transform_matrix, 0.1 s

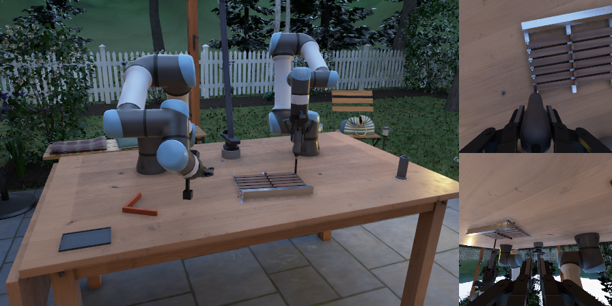R 604 -320 178, -74 43 -52, -51 -86 0, 11. L 351 189 190, 3 0 -100, -34 -94 -1, 34. Camera 1639 -570 612, -90 31 -32, 32 95 1
right matrix: 0.449 -0.506 -0.737 0.604 -0.260 -0.863 0.434 -0.320 -0.855 -0.003 -0.519 0.178; gripper: 0.011
left matrix: 0.942 -0.335 0.030 0.351 -0.335 -0.942 -0.001 0.189 0.029 -0.009 -1.000 0.190; gripper: 0.034

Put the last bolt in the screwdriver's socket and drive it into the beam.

right matrix: 0.447 -0.506 -0.737 0.604 -0.260 -0.862 0.434 -0.320 -0.856 -0.003 -0.517 0.178; gripper: 0.010
left matrix: 0.942 -0.335 0.037 0.351 -0.335 -0.942 -0.007 0.192 0.037 -0.006 -0.999 0.190; gripper: 0.024
